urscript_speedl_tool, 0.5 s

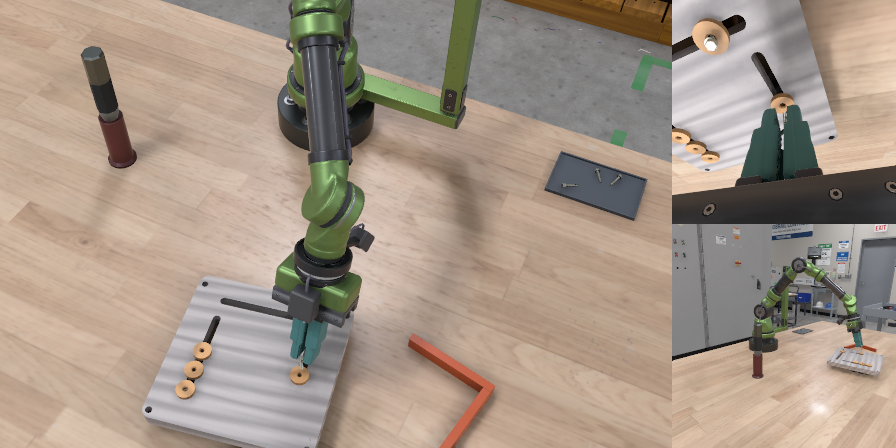R -34 869 510, -15 94 -31, 90 0 -44, 8. Camera 957, 0 77 64, 100 -1 0

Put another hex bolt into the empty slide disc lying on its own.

speedl(in_tool([0.000, -0.003, 0.009, 0.00, -0.01, 0.00]), a=5)
rq_move(254)
